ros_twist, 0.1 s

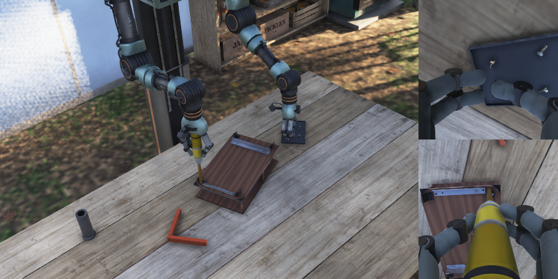R 467 -266 979, 1 0 -100, -93 -36 -1, 24, tips 0 -20 145, 12 20 146, -12 21 146. L 461 190 789, 16 -9 -98, -45 88 -15, 6, tips 0 12 129, 12 -11 131, -12 -11 130. Base. Camera 1488 -938 2012, -63 45 -63, 63 77 -8

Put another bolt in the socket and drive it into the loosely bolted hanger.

right_twist: {linear: {x: 0.000, y: 0.000, z: 0.000}, angular: {x: 0.00, y: 0.00, z: 0.00}}
right_gripper: {position: 0.009}
right_thumb: {thumb_x: 0.000, thumb_y: 0.000, thumb_z: 0.000}
right_index: {index_x: 0.000, index_y: 0.000, index_z: 0.000}
right_middle: {middle_x: 0.000, middle_y: 0.000, middle_z: 0.000}
left_twist: {linear: {x: 0.000, y: 0.000, z: 0.000}, angular: {x: 0.00, y: 0.00, z: 0.00}}
left_gripper: {position: 0.007}
left_thumb: {thumb_x: 0.000, thumb_y: 0.000, thumb_z: 0.000}
left_index: {index_x: 0.000, index_y: 0.000, index_z: 0.000}
left_middle: {middle_x: 0.000, middle_y: 0.000, middle_z: 0.000}
cmd_vel: {linear: {x: 0.000, y: 0.000}, angular: {z: 0.00}}
